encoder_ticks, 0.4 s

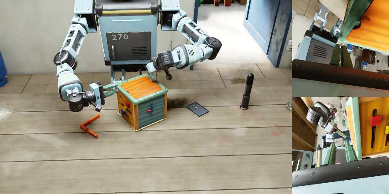R joints 81 19 -66 45 -29 99 -9, 513 -62 243, -52 85 1, -1 1 -100, 24. L joints 84 40 -71 106 121 -94 100, 332 114 232, -64 -38 -67, 54 -84 -4, 6. Torso joints 465. Base. Camera 1756 80 1049, -82 1 -57, 2 100 -2
2971,2261,1293,2560,1720,3171,1946,24,3007,2508,1243,3254,3427,981,3181,6,465,0,0,2048

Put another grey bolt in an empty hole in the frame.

2972,2261,1293,2559,1720,3171,1945,24,2997,2507,1238,3282,3417,1002,3200,0,465,0,0,2048
